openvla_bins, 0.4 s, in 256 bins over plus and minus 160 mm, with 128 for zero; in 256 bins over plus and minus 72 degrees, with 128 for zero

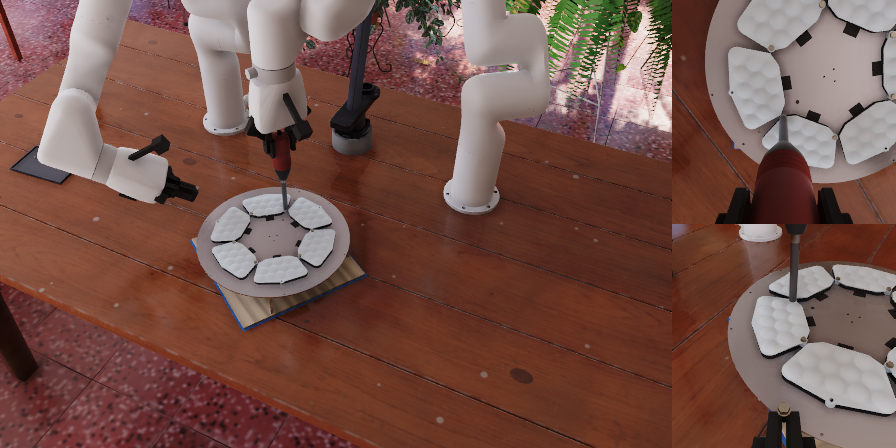R -309 -68 1346, 87 30 38, 7 70 -71, 2. L -107 -159 1259, 0 71 71, -84 38 -38, 36. Camera 1015, 0 -71 -70

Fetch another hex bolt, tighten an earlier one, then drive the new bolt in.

128 128 128 128 128 128 0 128 118 119 128 128 128 0
